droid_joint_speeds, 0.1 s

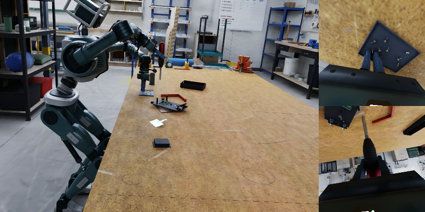R joints 124 26 -98 117 -113 75 -93, 487 -20 287, 79 14 -60, -17 98 0, 34. L joints 95 61 -107 121 -92 78 79, 372 241 15, -3 -1 -100, 32 -95 0, 10. Torso joints 261. Base. Camera 434 -1713 511, 3 95 -30, 100 -1 6

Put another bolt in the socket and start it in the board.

[0.00, 0.00, 0.00, 0.00, 0.00, 0.00, 0.00, 1.00, 0.00, 0.00, 0.00, 0.00, 0.00, 0.00, 0.00, 0.99, 0.000, 0.000, 0.000, 0.00]
